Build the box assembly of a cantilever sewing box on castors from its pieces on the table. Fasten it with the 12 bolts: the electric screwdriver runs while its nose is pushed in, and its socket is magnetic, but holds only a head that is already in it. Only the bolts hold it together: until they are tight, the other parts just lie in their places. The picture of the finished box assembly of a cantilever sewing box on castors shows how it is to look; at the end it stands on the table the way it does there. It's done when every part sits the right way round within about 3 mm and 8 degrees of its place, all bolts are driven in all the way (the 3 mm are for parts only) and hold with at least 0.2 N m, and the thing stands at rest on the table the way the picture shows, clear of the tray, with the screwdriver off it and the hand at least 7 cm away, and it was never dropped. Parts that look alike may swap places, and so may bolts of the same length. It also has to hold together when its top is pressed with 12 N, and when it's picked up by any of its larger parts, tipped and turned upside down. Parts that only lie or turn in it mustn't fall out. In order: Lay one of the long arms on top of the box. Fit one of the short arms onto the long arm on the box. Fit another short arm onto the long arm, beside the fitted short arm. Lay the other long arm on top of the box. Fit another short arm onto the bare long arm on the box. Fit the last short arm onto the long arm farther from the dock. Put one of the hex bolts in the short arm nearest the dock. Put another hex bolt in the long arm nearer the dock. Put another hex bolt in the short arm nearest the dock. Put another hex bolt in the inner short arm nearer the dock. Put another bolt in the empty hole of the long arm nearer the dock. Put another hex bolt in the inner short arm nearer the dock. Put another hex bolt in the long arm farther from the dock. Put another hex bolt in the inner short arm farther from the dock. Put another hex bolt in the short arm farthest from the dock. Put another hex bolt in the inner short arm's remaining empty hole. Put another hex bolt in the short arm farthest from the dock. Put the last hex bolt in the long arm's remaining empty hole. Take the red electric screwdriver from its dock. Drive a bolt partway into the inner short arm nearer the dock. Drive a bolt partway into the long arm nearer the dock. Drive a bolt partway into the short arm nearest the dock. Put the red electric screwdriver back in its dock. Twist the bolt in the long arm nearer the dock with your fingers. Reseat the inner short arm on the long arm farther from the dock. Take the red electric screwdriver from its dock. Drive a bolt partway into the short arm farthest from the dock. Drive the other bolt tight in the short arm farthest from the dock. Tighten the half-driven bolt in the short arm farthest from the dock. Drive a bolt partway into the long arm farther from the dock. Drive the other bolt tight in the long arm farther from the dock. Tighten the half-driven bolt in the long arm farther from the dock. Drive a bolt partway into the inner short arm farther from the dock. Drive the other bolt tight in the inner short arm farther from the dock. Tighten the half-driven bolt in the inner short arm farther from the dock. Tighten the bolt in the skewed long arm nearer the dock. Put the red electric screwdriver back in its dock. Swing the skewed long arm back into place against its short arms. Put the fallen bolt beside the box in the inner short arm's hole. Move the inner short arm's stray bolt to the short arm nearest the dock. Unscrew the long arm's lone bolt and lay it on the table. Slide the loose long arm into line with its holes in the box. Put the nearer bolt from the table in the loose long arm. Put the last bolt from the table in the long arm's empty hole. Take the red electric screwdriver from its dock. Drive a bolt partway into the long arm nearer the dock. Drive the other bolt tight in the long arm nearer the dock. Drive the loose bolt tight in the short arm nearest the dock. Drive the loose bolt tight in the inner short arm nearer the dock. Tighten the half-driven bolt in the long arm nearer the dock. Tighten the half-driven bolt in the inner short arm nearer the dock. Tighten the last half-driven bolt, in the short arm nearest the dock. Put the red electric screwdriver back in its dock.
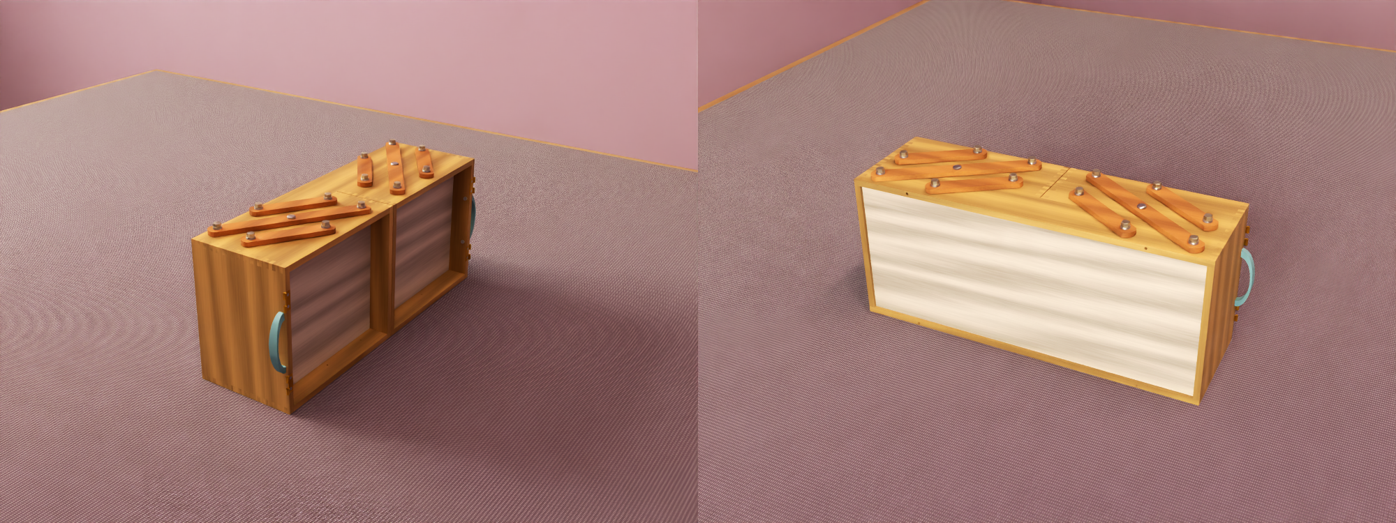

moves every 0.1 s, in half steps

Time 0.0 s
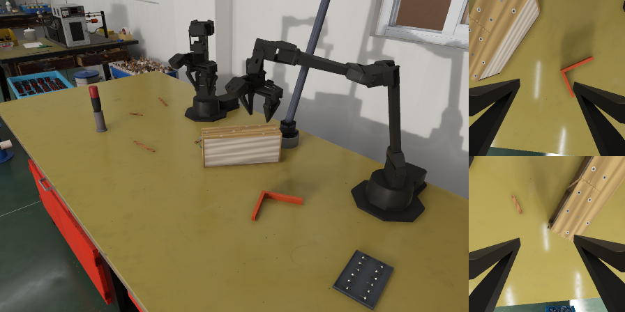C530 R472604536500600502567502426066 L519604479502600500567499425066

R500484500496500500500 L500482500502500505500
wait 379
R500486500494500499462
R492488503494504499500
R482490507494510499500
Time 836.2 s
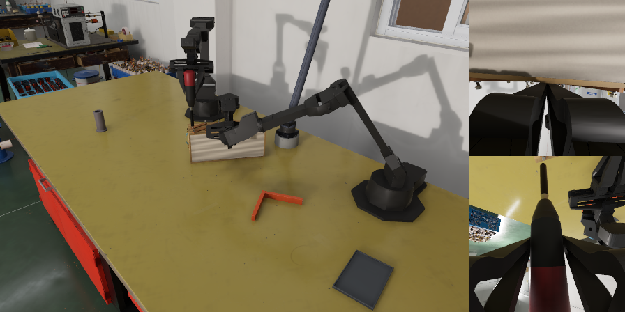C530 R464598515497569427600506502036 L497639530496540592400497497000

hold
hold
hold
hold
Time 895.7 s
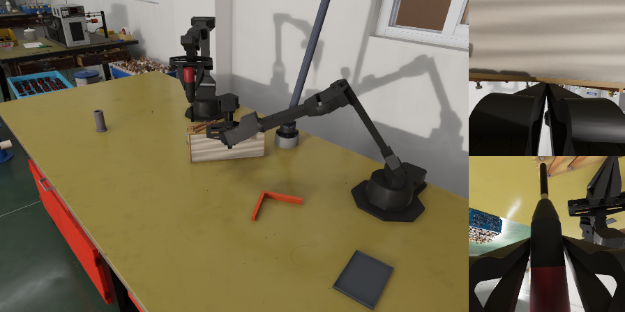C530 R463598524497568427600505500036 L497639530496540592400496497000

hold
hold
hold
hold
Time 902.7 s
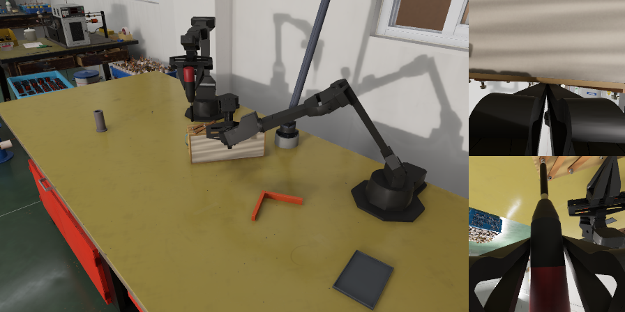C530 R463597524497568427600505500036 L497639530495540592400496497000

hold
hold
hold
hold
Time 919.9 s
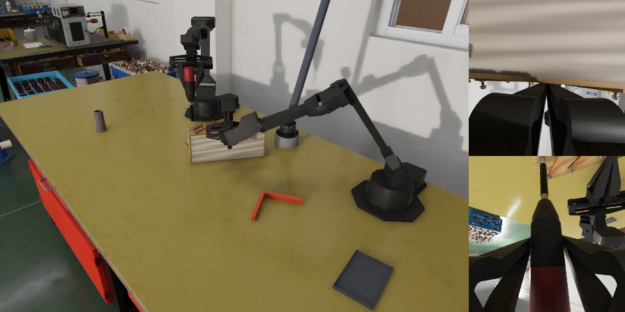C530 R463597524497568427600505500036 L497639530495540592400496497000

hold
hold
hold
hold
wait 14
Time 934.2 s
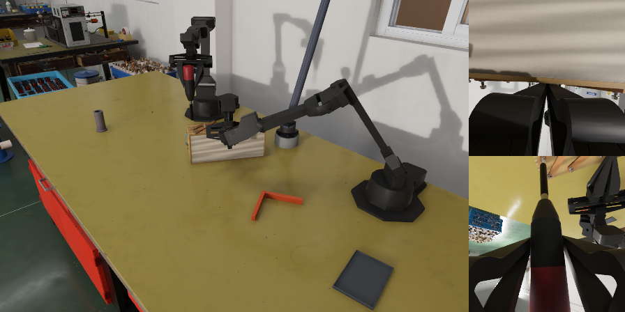C530 R462595524497568427600505500036 L497639530495540592400496497000

R440436530488520501500
R422444542488526501500
R402456553491534500500
R387470566493538501500
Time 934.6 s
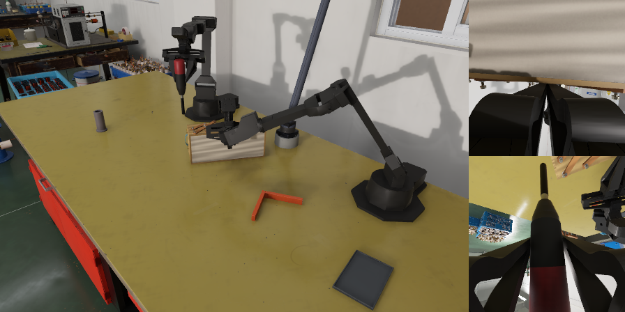C530 R452592529488567427599505488036 L497639530495540592400496497000

R376480572495542502500
R372482576492542503500
R372484576492544503500
R373486575492544503500
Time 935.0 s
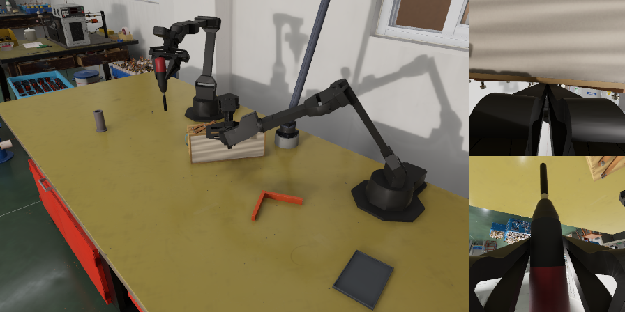C530 R433594540472568433594505466036 L497639530495540592400496497000

R374486571492544503500
R374484571494542504500
R374484571494542504500
R372484572493544506500
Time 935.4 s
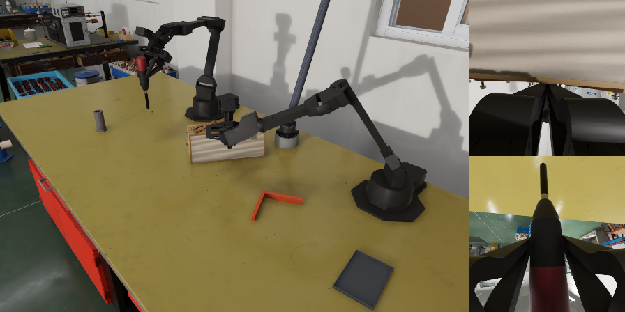C530 R413595551457569441584506446036 L497639530495540592400496497000

R368488570493544506500
R367490568493542506500
R368486566493542506500
R369478564492542508500
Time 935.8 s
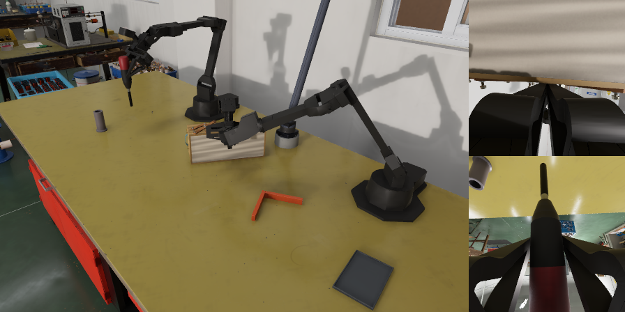C530 R393598563445569453569506428036 L497639530495540592400496497000

R369472564491542509500
R369472564493540510500
R369474568493540510500
R371476569493540510500
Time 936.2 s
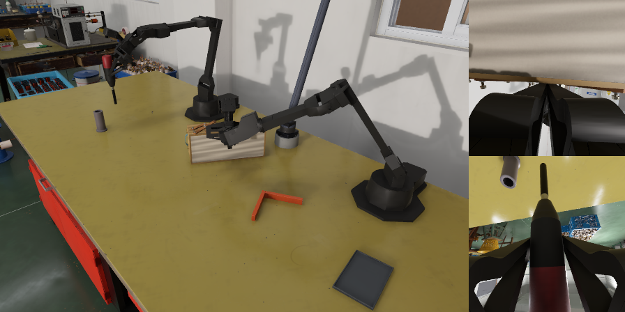C530 R376599572436568465553506415036 L497639530495540592400496497000

R373478568495540511500
R383482562495536511500
R400488552495530511500
R421494539496524509500
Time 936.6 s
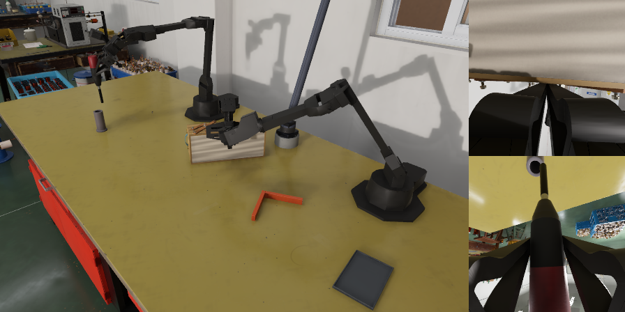C530 R356602583429568481532506405036 L497639530495540592400496497000

R444500528496516509500
R462502516497510507500
R476498509
R487494505
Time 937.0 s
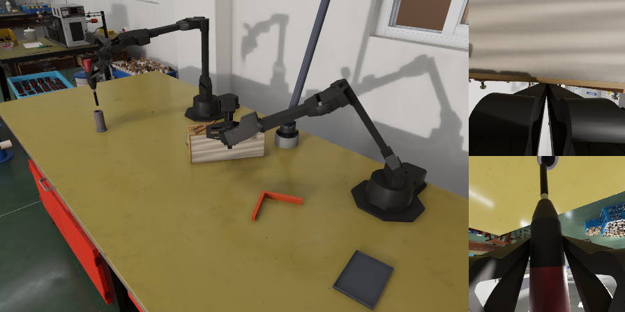C530 R350607587428568486525506403036 L497639530495540592400496497000

R492490503
hold
hold
R494480504498500505500
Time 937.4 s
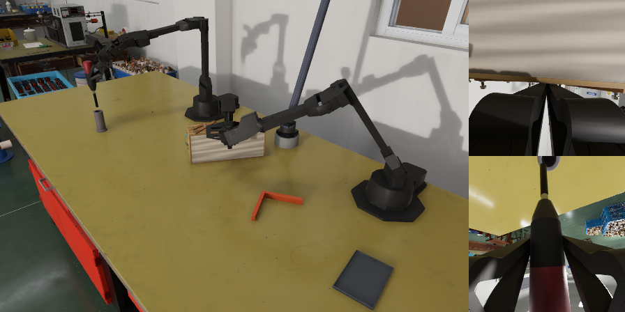C530 R350608587428568486525506403036 L497639530495540592400496497000

hold
hold
R494478504
hold
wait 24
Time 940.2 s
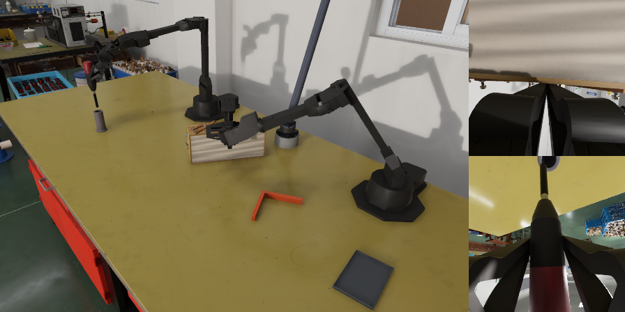C530 R350609587428568486525506403036 L497639530495540592400496497000

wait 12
R496472500
R499466497496500509500
R503462493495498511500
R505460489
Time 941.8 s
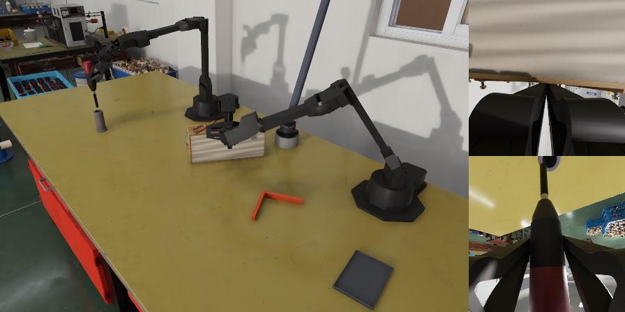C530 R350609587428568486525506403036 L497639530495540592400496497000

R509462484
R510464483495496511500
R508470482
R506478483498496510500
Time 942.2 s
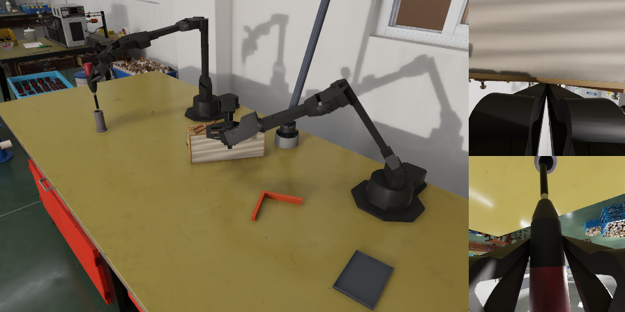C530 R351610586428567486525507403036 L497639530495540592400496497000

R505486485
R503494488
R500498489
R500500491
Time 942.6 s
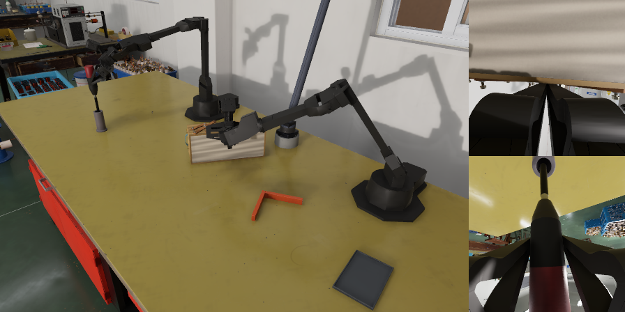C530 R351612585427566485526507404036 L497639530495540592400496497000

R500502491498498505500
R500504491
R499506488
R499508488
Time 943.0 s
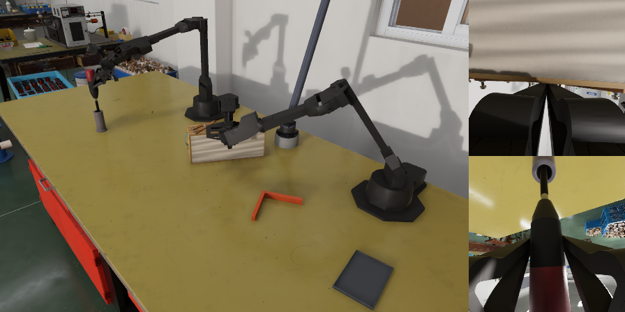C530 R351616585427567486525507404036 L497639530495540592400496497000

R499514488
R499518488
R499524488498496505500
R499528488
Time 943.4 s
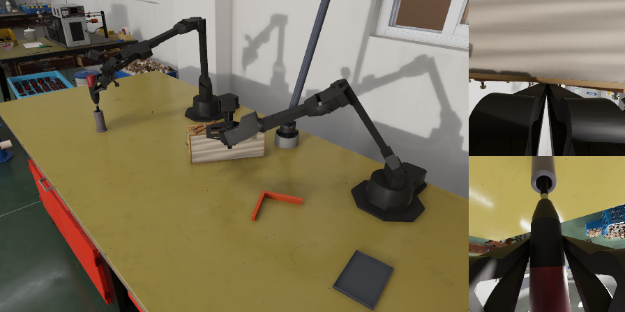C530 R351623584427567486525507404036 L497639530495540592400496497000

R499528487
R499524487
R499520487498496505500
R499516488
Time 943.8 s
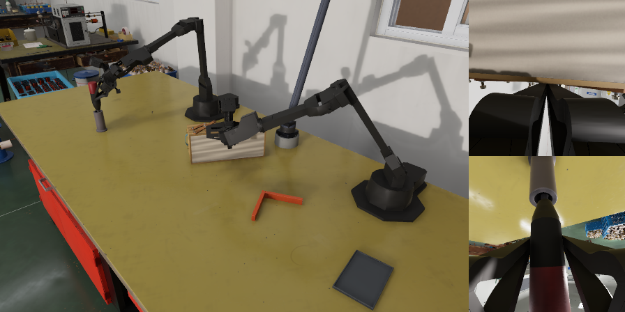C530 R351630584427567485525507404036 L497639530495540592400496497000

R499512488
R498504490
R500504491
R502510495
